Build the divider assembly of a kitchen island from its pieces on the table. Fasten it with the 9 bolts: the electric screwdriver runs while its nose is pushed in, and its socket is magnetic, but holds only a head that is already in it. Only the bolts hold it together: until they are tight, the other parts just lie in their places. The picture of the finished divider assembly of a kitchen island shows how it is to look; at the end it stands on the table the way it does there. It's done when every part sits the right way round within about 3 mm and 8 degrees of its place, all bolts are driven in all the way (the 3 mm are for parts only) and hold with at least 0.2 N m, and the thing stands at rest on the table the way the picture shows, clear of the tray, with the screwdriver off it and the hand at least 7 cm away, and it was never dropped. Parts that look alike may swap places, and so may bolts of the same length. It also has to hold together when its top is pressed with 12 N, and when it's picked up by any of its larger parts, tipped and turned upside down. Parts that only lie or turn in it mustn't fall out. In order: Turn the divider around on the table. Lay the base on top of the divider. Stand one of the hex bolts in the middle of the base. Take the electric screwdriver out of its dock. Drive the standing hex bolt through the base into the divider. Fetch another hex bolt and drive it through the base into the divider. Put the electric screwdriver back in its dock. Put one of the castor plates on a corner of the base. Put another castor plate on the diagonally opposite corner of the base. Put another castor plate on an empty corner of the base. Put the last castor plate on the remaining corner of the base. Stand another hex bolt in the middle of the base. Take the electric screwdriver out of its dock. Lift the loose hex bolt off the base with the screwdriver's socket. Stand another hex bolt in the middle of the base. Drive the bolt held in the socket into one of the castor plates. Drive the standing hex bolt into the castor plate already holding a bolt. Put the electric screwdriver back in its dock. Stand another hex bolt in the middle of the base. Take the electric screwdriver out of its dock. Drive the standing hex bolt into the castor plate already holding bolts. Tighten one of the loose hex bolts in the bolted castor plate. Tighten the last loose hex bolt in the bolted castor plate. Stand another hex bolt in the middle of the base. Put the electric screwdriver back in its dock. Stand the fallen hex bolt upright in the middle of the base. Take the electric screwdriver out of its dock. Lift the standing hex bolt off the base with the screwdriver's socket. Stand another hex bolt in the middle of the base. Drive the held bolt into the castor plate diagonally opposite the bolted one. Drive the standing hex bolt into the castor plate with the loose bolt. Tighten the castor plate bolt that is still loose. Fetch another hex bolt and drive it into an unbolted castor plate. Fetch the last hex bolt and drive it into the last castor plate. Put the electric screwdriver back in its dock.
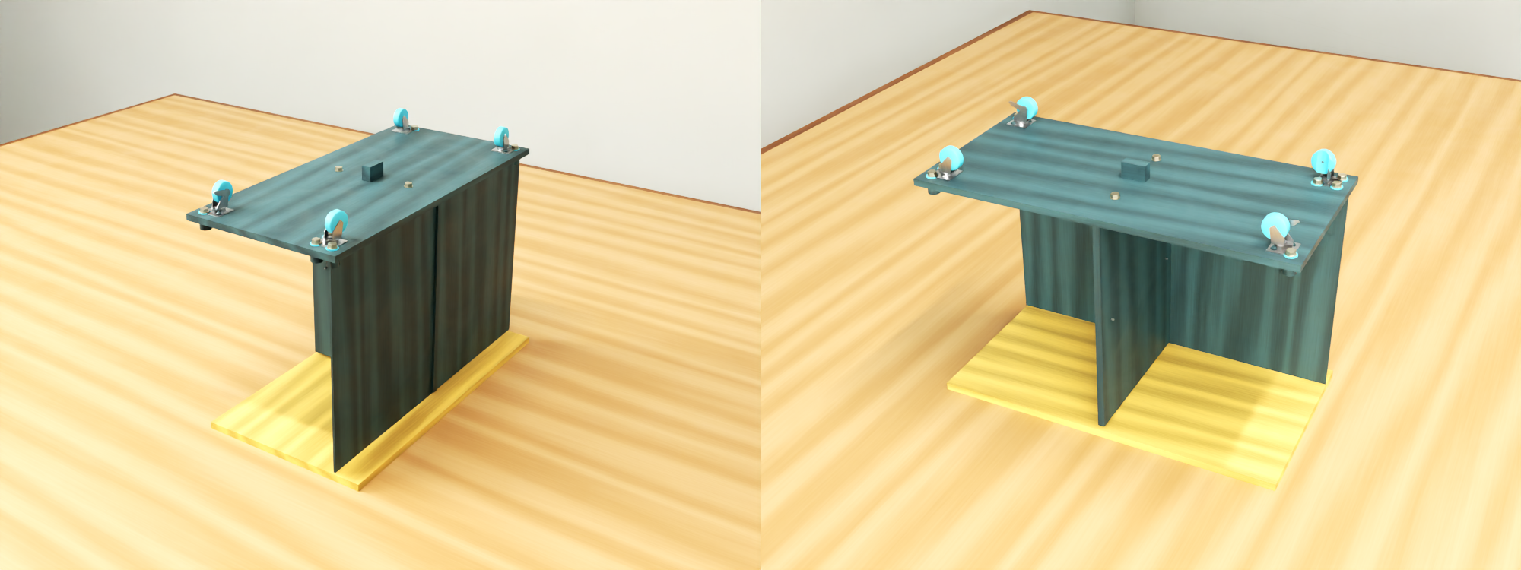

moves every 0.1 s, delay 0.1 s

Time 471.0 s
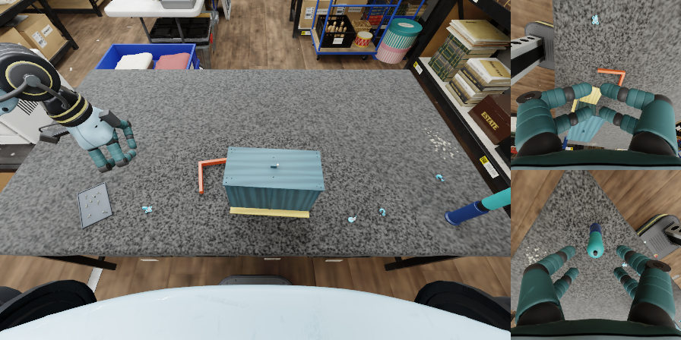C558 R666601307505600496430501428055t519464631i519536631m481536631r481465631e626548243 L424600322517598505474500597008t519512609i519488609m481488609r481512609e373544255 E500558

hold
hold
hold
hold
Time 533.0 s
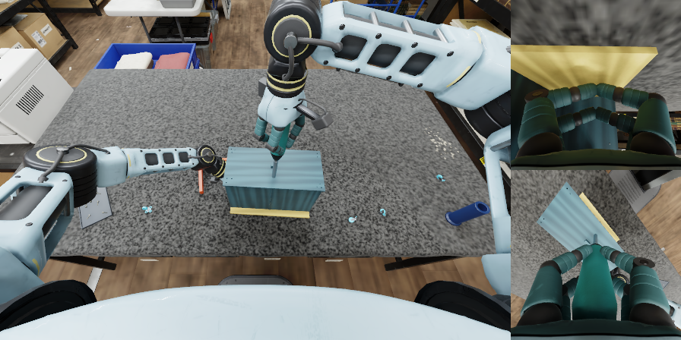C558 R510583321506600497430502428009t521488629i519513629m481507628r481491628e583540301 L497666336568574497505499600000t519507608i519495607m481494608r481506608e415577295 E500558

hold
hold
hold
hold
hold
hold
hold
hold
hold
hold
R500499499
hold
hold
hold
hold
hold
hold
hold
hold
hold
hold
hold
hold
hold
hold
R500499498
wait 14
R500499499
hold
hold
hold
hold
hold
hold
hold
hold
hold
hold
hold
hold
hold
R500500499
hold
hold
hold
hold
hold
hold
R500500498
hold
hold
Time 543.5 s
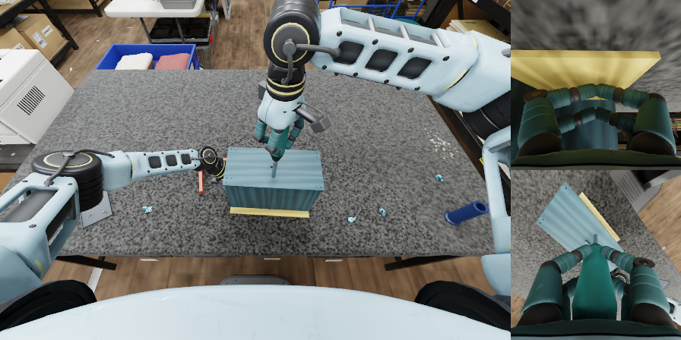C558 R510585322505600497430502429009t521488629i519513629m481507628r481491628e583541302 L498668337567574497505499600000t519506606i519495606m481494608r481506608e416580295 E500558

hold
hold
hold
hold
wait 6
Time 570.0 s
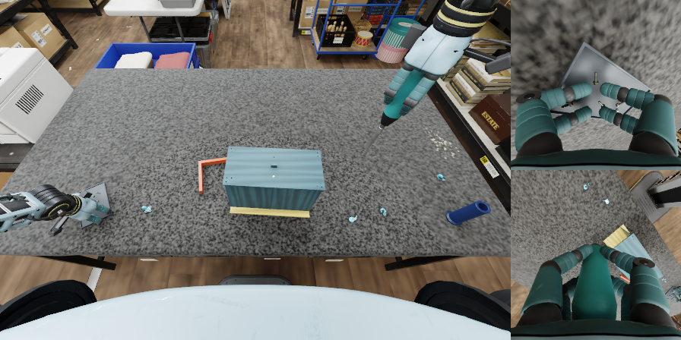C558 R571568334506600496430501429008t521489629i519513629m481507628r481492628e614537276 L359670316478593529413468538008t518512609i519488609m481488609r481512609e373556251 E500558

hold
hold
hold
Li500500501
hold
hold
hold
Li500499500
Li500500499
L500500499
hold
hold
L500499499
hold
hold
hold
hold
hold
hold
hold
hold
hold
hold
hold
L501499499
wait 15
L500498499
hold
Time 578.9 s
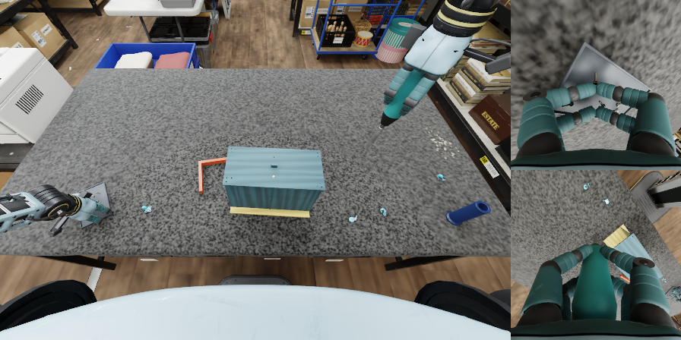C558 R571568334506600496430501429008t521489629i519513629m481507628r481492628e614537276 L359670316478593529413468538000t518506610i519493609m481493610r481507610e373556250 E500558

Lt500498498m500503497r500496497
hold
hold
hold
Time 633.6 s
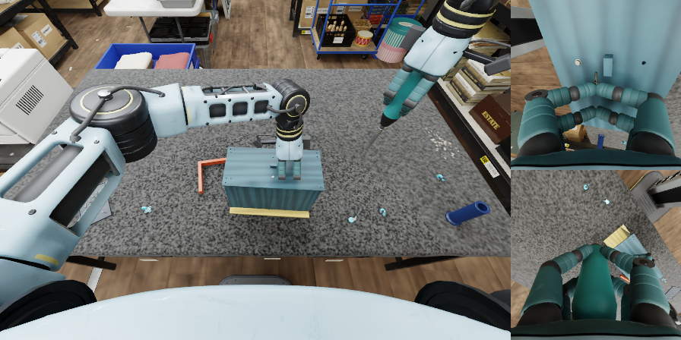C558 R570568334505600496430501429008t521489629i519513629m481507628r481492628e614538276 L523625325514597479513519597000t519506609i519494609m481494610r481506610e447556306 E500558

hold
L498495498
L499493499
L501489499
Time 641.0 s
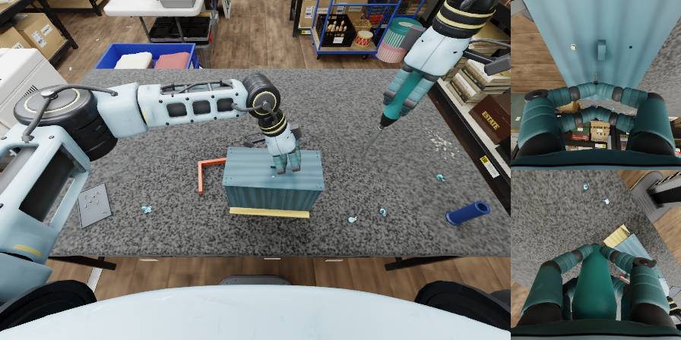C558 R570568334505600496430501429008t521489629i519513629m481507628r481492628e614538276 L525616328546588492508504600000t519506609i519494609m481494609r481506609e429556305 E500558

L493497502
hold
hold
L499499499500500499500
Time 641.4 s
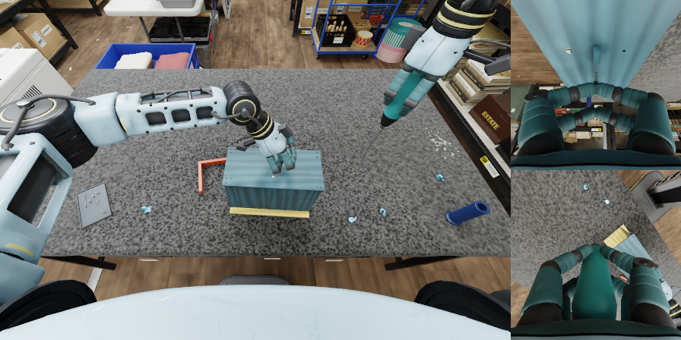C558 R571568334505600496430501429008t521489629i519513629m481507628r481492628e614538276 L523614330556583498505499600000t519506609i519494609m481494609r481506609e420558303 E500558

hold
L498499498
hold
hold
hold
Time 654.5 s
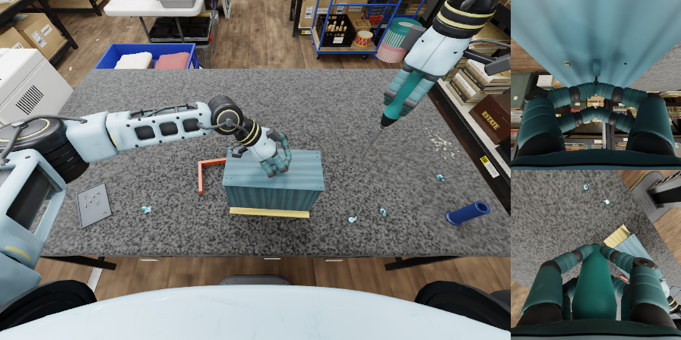C558 R570568334505600496430501429008t521489629i519513629m481507628r481492628e614538276 L522617330568573497505499600000t519506609i519494609m481494609r481506609e413565299 E500558

L498502499
L498502499
L499502499
L499502498
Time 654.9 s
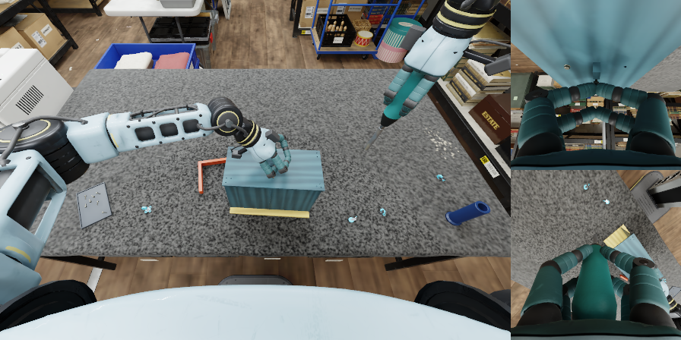C558 R570568334505600496430501429008t521489629i519513629m481507628r481492628e614538276 L521618330568573497505499600000t519506609i519494609m481494609r481506609e413565299 E500558

hold
hold
hold
hold
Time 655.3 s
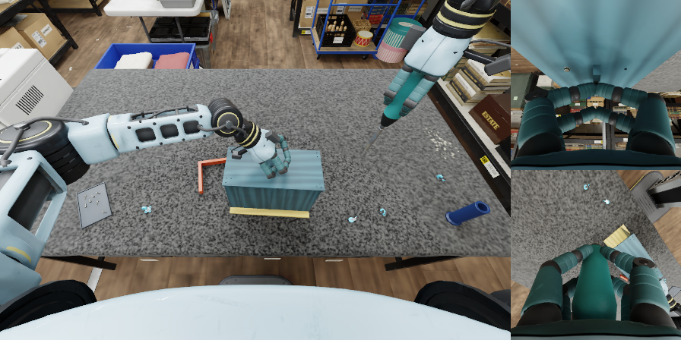C558 R570568334505600496430501429008t521489629i519513629m481507628r481492628e614538276 L521619330568573497505499600000t519506609i519494609m481494609r481506609e413566299 E500558

hold
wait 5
L499500499
L499501499
hold
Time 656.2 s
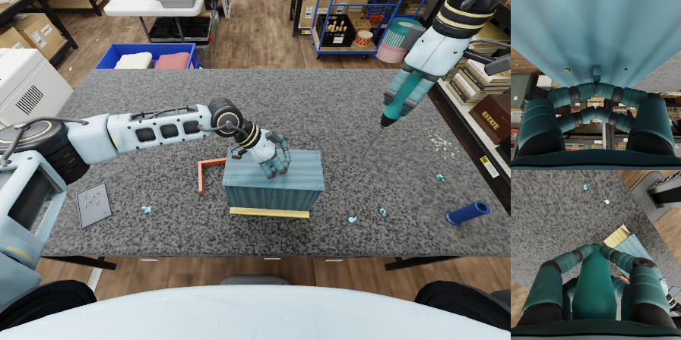C558 R570568334505600496430501429008t521489629i519513629m481507628r481492628e614538276 L521619330568573497505499600000t519506609i519494609m481494609r481506609e413566299 E500558

hold
hold
hold
hold
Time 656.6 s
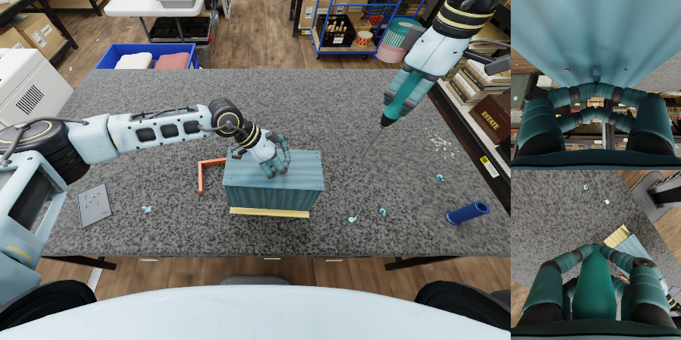C558 R570568334505600496430501429008t521489629i519513629m481507628r481492628e614538276 L521619330568573497505499600000t519506609i519494609m481494609r481506609e413566299 E500558

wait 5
L499500499
L499499499
hold
L499498499
hold
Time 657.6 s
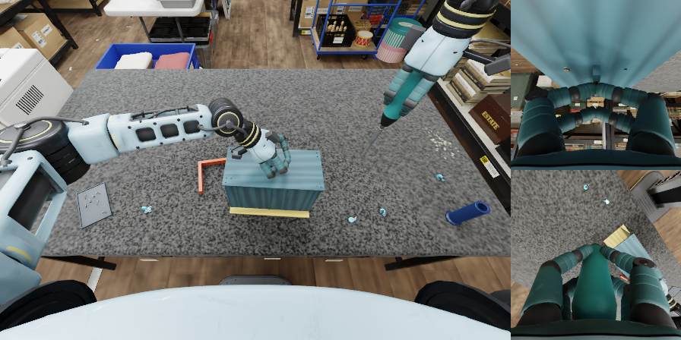C558 R570568334505600496430501429008t521489629i519513629m481507628r481492628e614538276 L521619330568573497505499600000t519506609i519494609m481494609r481506609e414566299 E500558

hold
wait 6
Lm500506496r500495496
Lt500498499i500503498m500503498r500498498
Lt500501500i500499500m500498500r500502500
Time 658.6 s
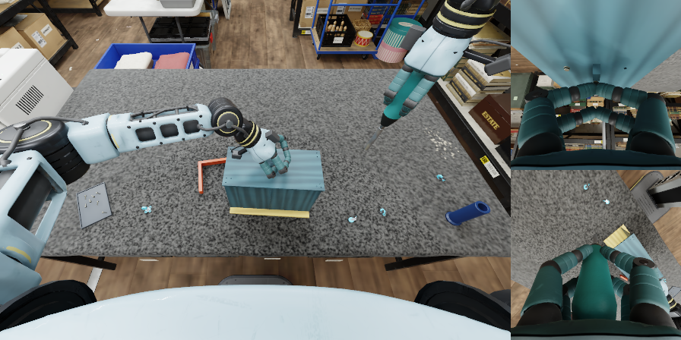C558 R570568334505600496430501429008t521489629i519513629m481507628r481492628e614538276 L521618330568573497505499600000t519506609i519494609m481494609r481506609e413566299 E500558

Lt500504500i500496500m500496500r500504500
hold
hold
hold
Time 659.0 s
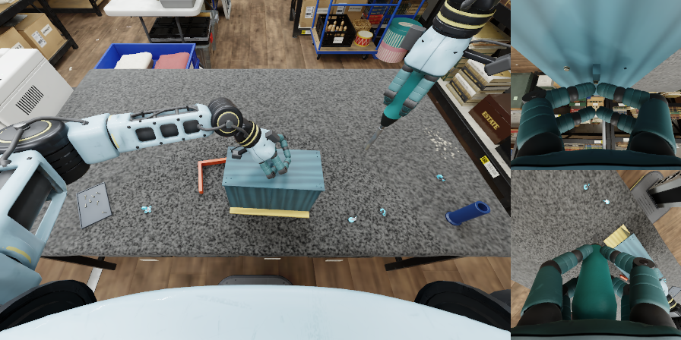C558 R570568334505600496430501429008t521489629i519513629m481507628r481492628e614538276 L521618330568573497505499600002t519509609i519491609m481491609r481509609e413566299 E500558

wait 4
L498498499
L496495499
L495489499
L494483499m500499500r500501500e496489502
L497482498501500504500
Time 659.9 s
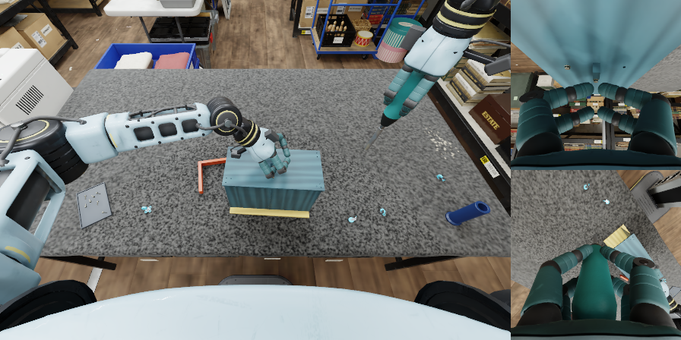C558 R570568334505600496430501429008t521489629i519513629m481507628r481492628e614538276 L521617330568573497505499600004t519510609i519490609m481490609r481510609e413565299 E500558

L501486498501501511500t500501501i500499500
L505491498501501517500
L507495499501500521500t500501500m500499500
L508497499501500523500r500501500
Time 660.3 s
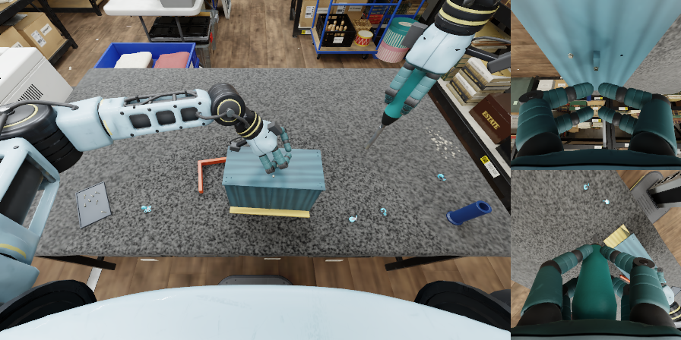C558 R571567334506600496430501429008t521489629i519513629m481507628r481492628e614537276 L520612330561579498505499600005t519511609i519489609m481490609r481511609e415558301 E500558

L508498499502500524500
L508499498502500525500t500501500i500499500
L508499498502500525500m500499500
L507499497502500523500
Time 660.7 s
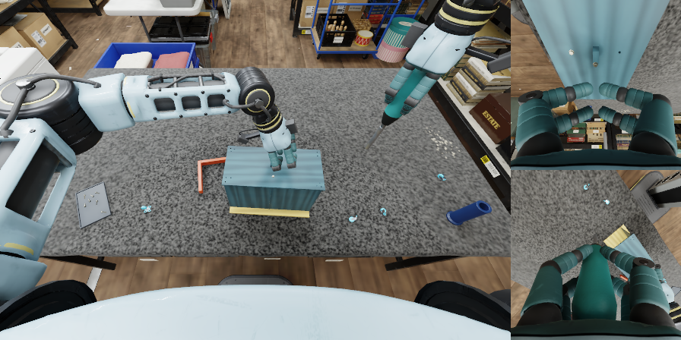C558 R570567334505600496430501429008t521489629i519513629m481507628r481492628e614537276 L522612330539592498506499600006t519511609i519489609m481489610r481511610e428550305 E500558

L506498498502500520500
L504499498502500514500
L502499498501500508500
hold
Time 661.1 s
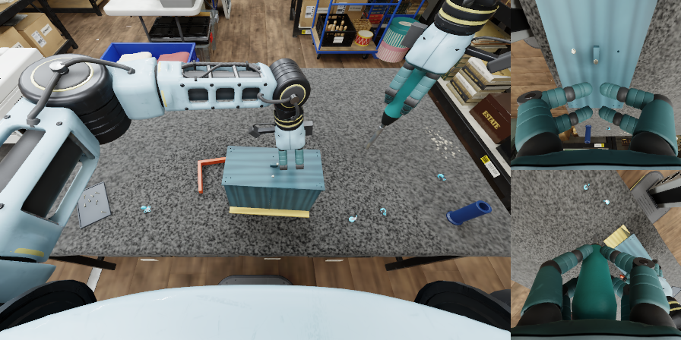C558 R570567334505600496430501429008t521489629i519513629m481507628r481492628e613537276 L523613330517598500506499600007t519512609i519488609m481488610r481512610e441546306 E500558

hold
hold
hold
hold
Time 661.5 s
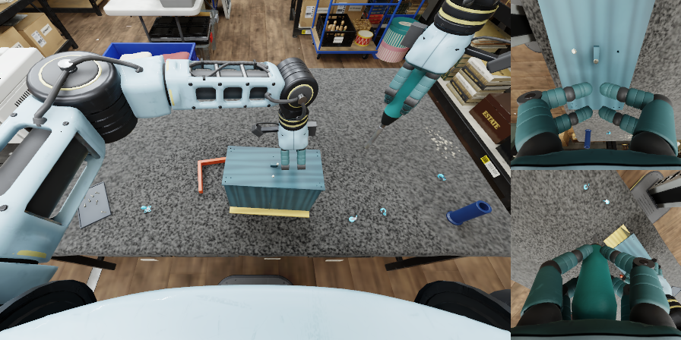C558 R570567334505600496430501429008t521489629i519513629m481507628r481492628e613537276 L523613329514599500506499600007t519512609i519488609m481488610r481512610e443545306 E500558

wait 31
R497498498 L497499499
R487498498 L486499500500500496500
R474497498 L471498503500500492500i500501499m500501499r500499499
R457497498 L453498505499500486500t500499500i500501500
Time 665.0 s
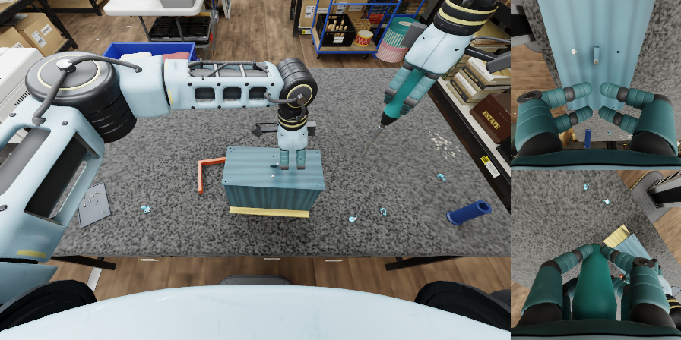C558 R569567334505600496430501429008t521489629i519513629m481507628r481492628e613537276 L522613330515599500506499600007t519512609i519488609m481488610r481512610e441545306 E500558

R443497497 L439497508499500482500
R435498495 L431496508498500479500t500498498i500503498m500503498r500497498
R432499494 L428496507498500478500t500497498i500505497m500505497r500495497
R432500495e465490529 L429498507498500477500t500497498i500506497m500506497r500494497
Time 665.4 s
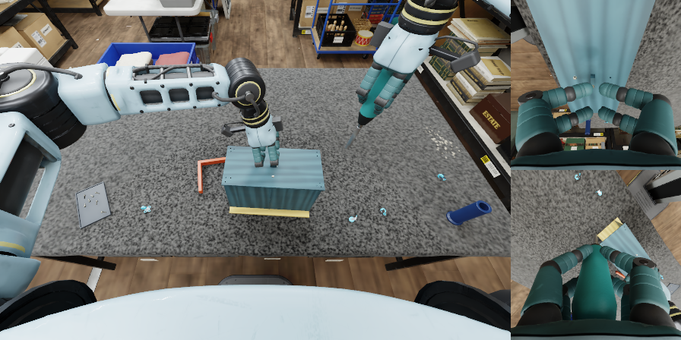C558 R554567334506600496430502429008t521489629i519513629m481507628r481492628e607535283 L507612332532595499506499600005t519511609i519489609m481489609r481511609e419548303 E500558

R434502496 L431502507498500477500i500503498m500503498r500497498
R440506496 L436508507499499477500t500498500i500503499m500503499r500497499
R448510496 L442516507499499479500t500498499i500503499m500503499r500497499
R456515496 L450525506499500484500t500498499
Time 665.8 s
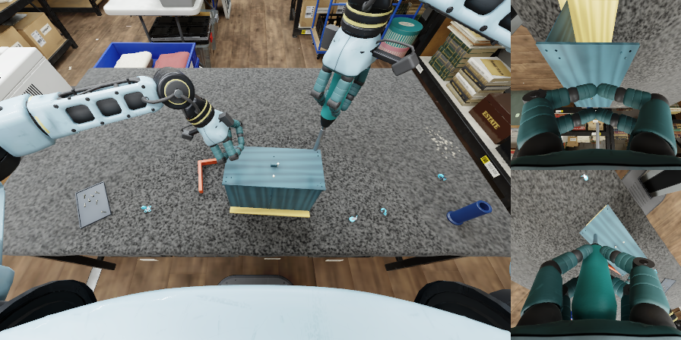C558 R534568333506600496430502429008t521489629i519513629m481507628r481492628e596532293 L487611335555583498506499600000t519508607i519494607m481493607r481507607e395555289 E500558

R462518496 L458533505499500489500t500498499m500504499r500496499
R468519497 L468541504m500504498r500496498
R473517498 L475548503t500498499e500516494
R483511499 L483556501t500497499i500503498
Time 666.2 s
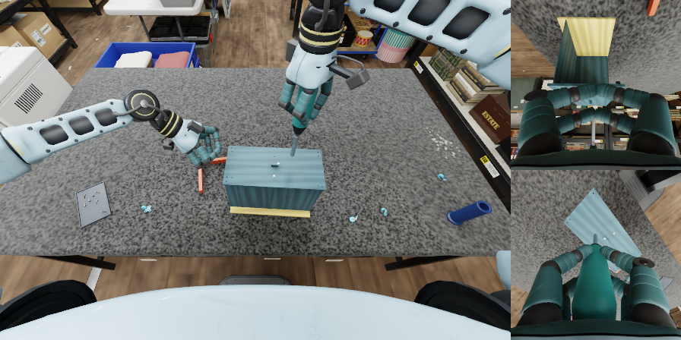C558 R521573332506600496430502429008t521489629i519513629m481507628r481492628e588533298 L473620337567574497505500600000t519507607i519495607m481494607r481506607e388561280 E500558

R491505498 L488563500
L492566498
R500499498 L497564499m500504498r500496498
L507555499
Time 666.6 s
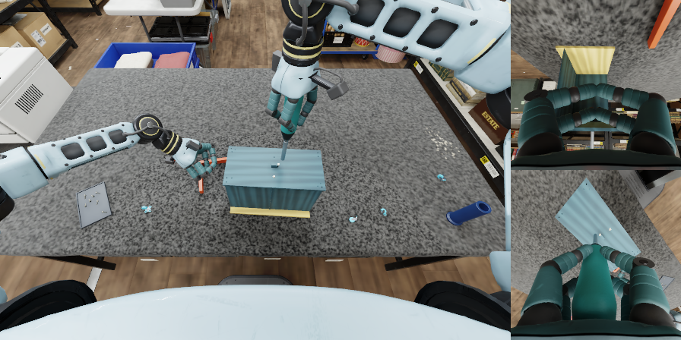C558 R516577332506600496430501429008t521489629i519513629m481507628r481492628e585534299 L469640337568573496506500600000t519507607i519495607m481494607r481506607e390569280 E500558

L518544498
L530532497i500504498m500505497
L539524497
L545519497r500495497
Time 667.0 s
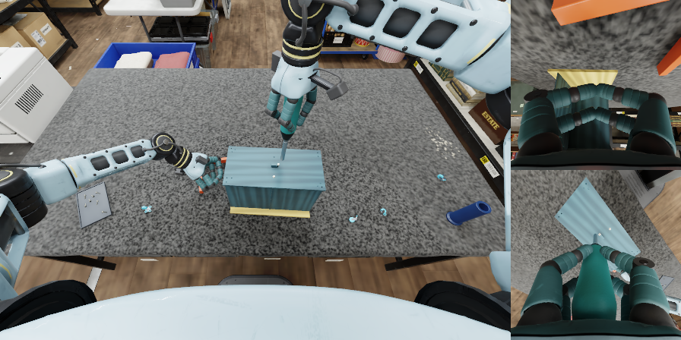C558 R516577332506600496430501429008t521489629i519513629m481507628r481492628e585534300 L472656337568573496506500600000t519506608i519495607m481494608r481506608e397577282 E500558

L548516497
L547514496
L543512496
L536510496
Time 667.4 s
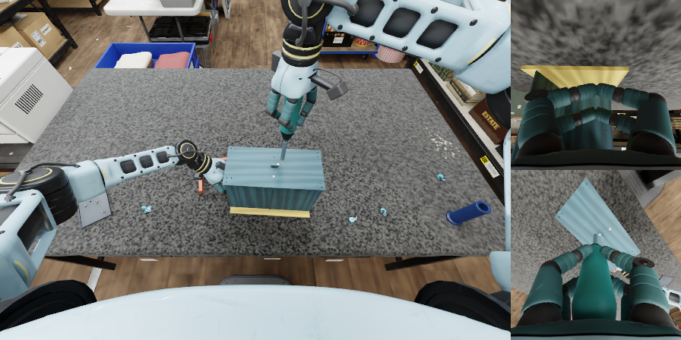C558 R516577332506600496430501429008t521489629i519513629m481507628r481492628e585534300 L487662337568573496506500600000t519507608i519495607m481494608r481506608e405581287 E500558

L528507497
L519504497
hold
hold
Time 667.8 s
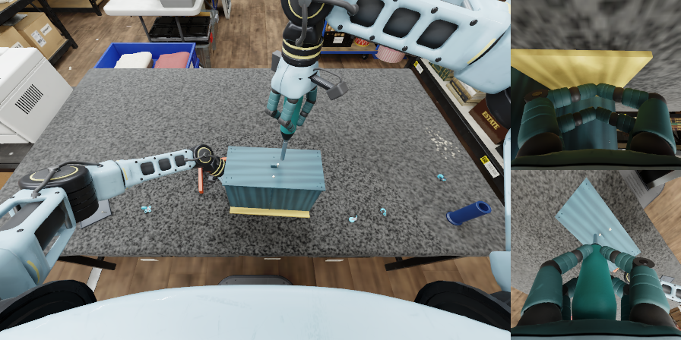C558 R516577332506600496430501429008t521489629i519513629m481507628r481492628e585534299 L496665336568574497505500600000t519507608i519495607m481494608r481506608e412584289 E500558

hold
L500499499
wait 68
R499498498
R496499494
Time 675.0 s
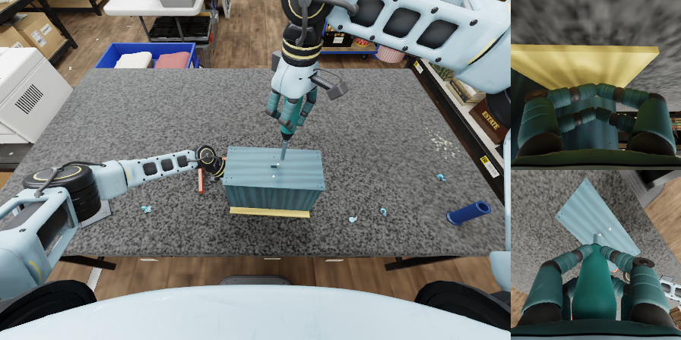C558 R516577332505600496430501429008t521489629i519513629m481507628r481492628e585534300 L497665336568574497505500600000t519507608i519495607m481494608r481506608e412584289 E500558

R494501490501500501500
R494504490
R496506493
hold
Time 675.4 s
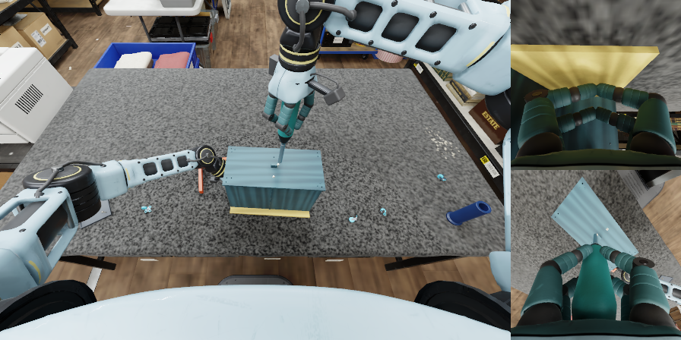C558 R514578329505600497430501429008t521489629i519513629m481507628r481492628e585535300 L497665336568574497505500600000t519507608i519495607m481494608r481506608e412584289 E500558

hold
R500500498
hold
hold
hold
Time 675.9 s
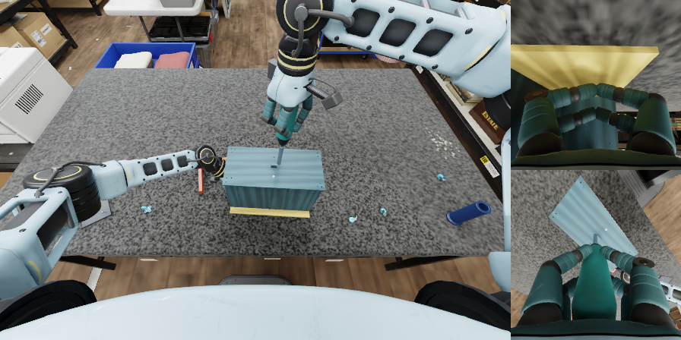C558 R514579329505600497430501429008t521489629i519513629m481507628r481492628e585535300 L497665336568574497505500600000t519507608i519495607m481494608r481506608e412584289 E500558

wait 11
R500499498
hold
R500500498
hold
hold
hold
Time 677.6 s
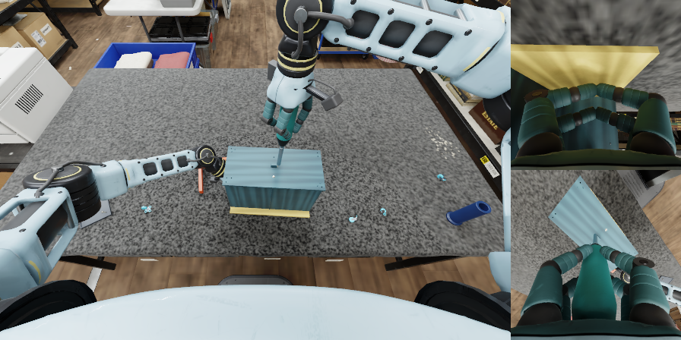C558 R514580329505600497430501429008t521489629i519513629m481507628r481492628e585535300 L497665336568574497505500600000t519507608i519495607m481494608r481506608e412584289 E500558

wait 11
R501499499
hold
hold
hold
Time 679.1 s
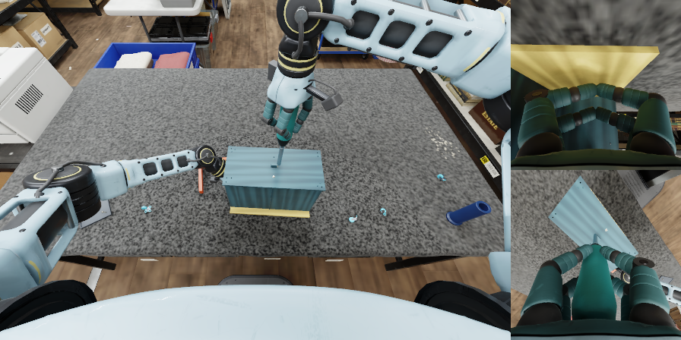C558 R514580329505600497430501429008t521489629i519513629m481507628r481492628e585535300 L497665336568574497505500600000t519507608i519495607m481494608r481506608e412584290 E500558

hold
hold
hold
hold
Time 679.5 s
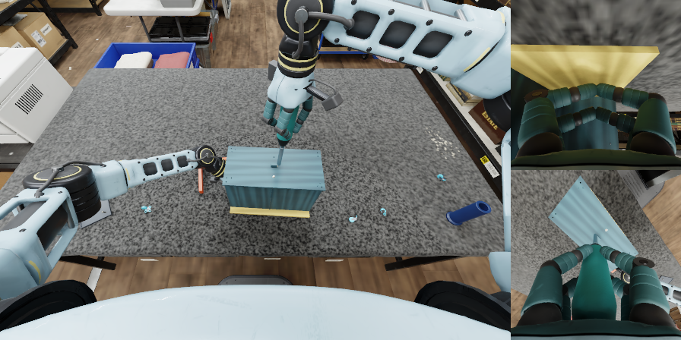C558 R514580329504600497430501429008t521489629i519513629m481507628r481492628e585536300 L497665336568574497505500600000t519507608i519495607m481494608r481506608e412584290 E500558

hold
hold
hold
hold
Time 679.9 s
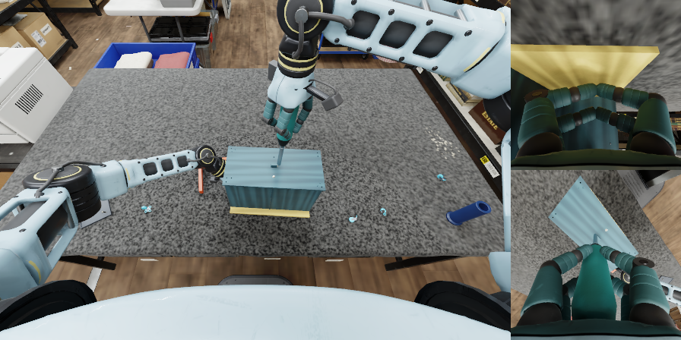C558 R514580329504600497430501429008t521489629i519513629m481507628r481492628e585536300 L497665336568574497505500600000t519507608i519495607m481494608r481506608e412584290 E500558

hold
hold
hold
hold
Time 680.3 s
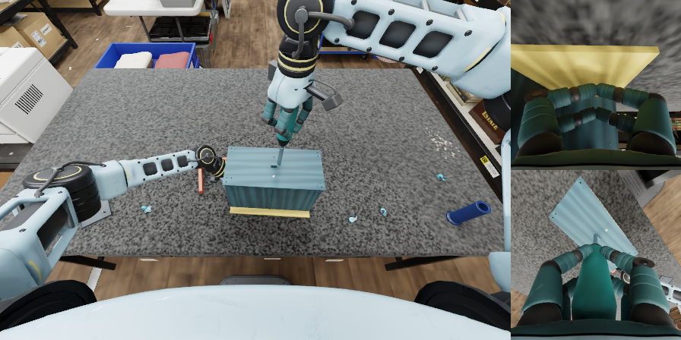C558 R514580329504600497430501429008t521489629i519513629m481507628r481492628e585536300 L497665336568574497505500600000t519507608i519495607m481494608r481506608e412584290 E500558

R500497498
hold
R499497499
R499497499
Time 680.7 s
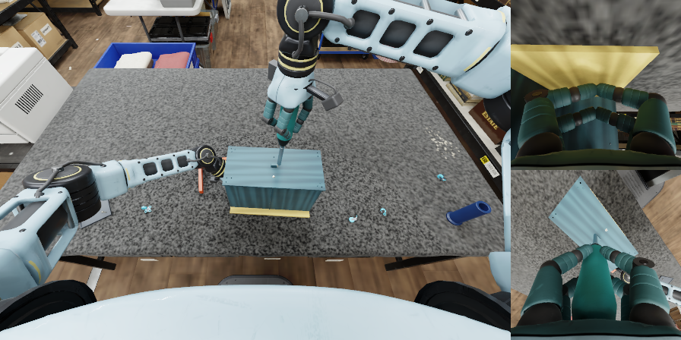C558 R514580329505600497430501429008t521489629i519513629m481507628r481492628e585535300 L497665336568574497505500600000t519507608i519495607m481494608r481506608e412584289 E500558

R498497499
R499498499
hold
hold
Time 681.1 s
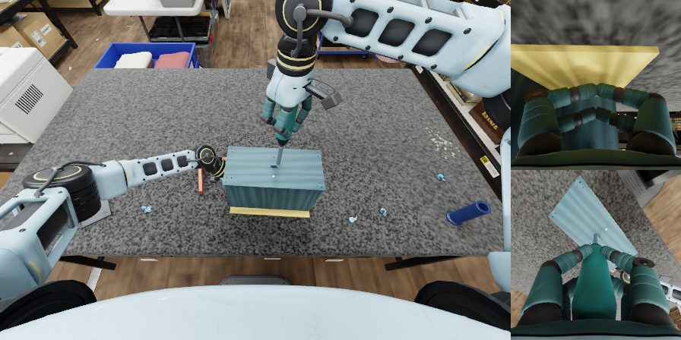C558 R514579329505600497430501429008t521489629i519513629m481507628r481492628e585535300 L497665336568574497505500600000t519507608i519495607m481494608r481506608e412584289 E500558

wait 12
R500499498
hold
R500500499
hold
hold
hold
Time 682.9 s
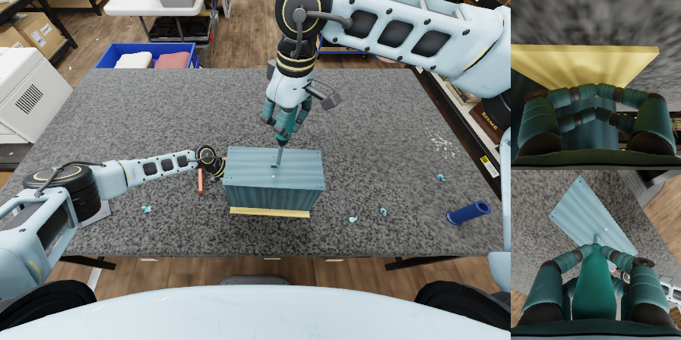C558 R514580329505600497430501429008t521489629i519513629m481507628r481492628e584535300 L497665336568574497505500600000t519507608i519495607m481494608r481506608e412584289 E500558

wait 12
R500499498
hold
hold
hold
hold
hold
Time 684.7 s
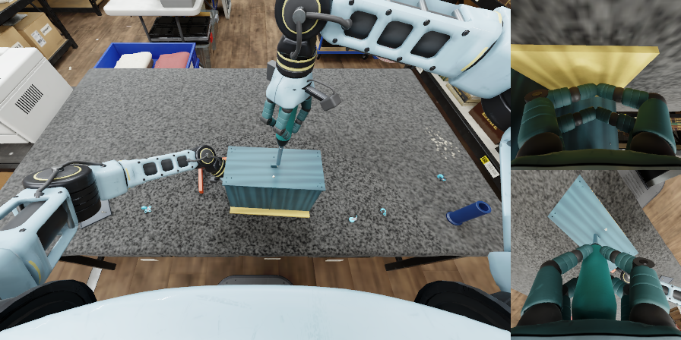C558 R514580329505600497430501429008t521489629i519513629m481507628r481492628e584536300 L497665336568574497505500600000t519507608i519495607m481494608r481506608e412584289 E500558

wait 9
R500499499
R499499499
hold
R498499499
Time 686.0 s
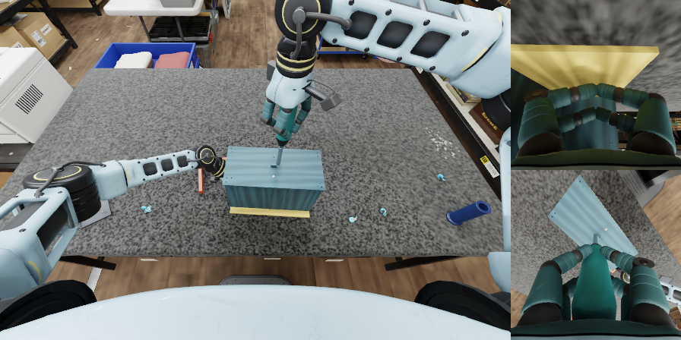C558 R514580329505600497430501429008t521489629i519513629m481507628r481492628e584536300 L497665336568574497505500600000t519507608i519495607m481494608r481506608e412584290 E500558

hold
hold
R499500499500500500500
hold
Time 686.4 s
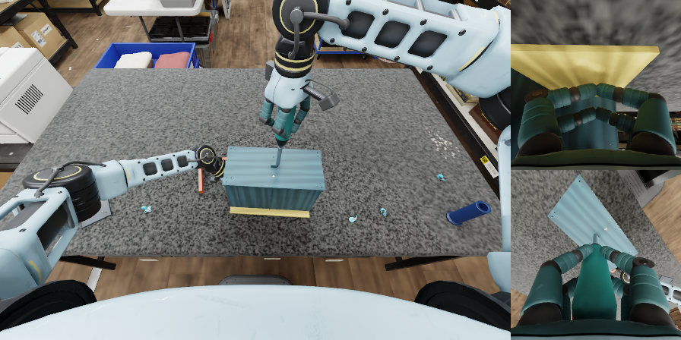C558 R513580329505600497430501429008t521489629i519513629m481506628r481492628e584535300 L497665336568574497505500600000t519507608i519495607m481494608r481506608e412584290 E500558

R499500499
R499501499
R500502499
R500503498
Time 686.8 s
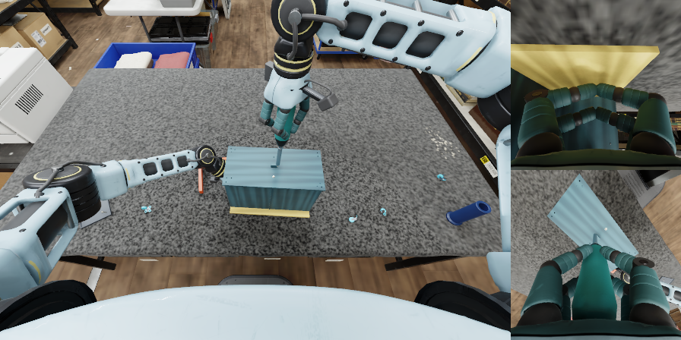C558 R513581329505600497430502429008t521489629i519513629m481506628r481492628e583536300 L497665336568574497505500600000t519507608i519495607m481494608r481506608e412584290 E500558

R500504499
R500504499
hold
hold
